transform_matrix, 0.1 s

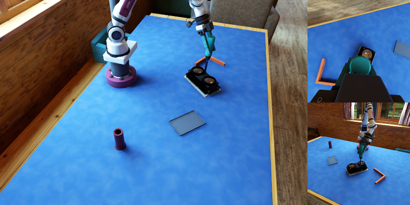R 452 133 198, 45 -21 -87, -41 -91 0, 33. Camera 486 -901 814, -22 67 -71, 95 31 0
matrix: 0.790 -0.411 0.454 0.452 -0.354 -0.911 -0.209 0.133 0.500 0.004 -0.866 0.198; gripper: 0.033

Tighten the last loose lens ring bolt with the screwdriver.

matrix: 0.790 -0.412 0.454 0.451 -0.355 -0.911 -0.209 0.133 0.500 0.004 -0.866 0.196; gripper: 0.000
